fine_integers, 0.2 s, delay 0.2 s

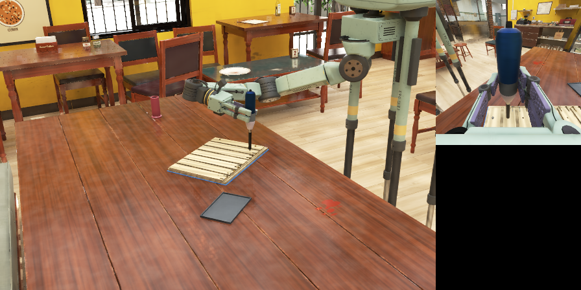R 700 17 160, -54 81 -23, 83 56 1, 37. Base. Camera 1398 1373 690, -36 -85 -39, -91 41 -5
69960,1680,16013,-8688,-16412,-6987,3665,0,0,0

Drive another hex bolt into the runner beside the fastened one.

70143,1357,15980,-8562,-16204,-7055,1977,-5,-2,1
